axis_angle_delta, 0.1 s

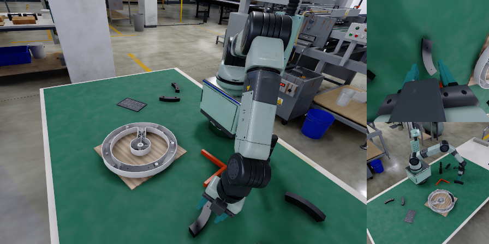R 394 354 67, 13 -23 -96, 46 -85 27, 52. Camera 659 572 616, -45 -68 -58, -85 52 6

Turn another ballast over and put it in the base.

position: 0.4 -0.6 0.0; rotation: 0.88 0.47 0.00 8.2; gripper: 5.3
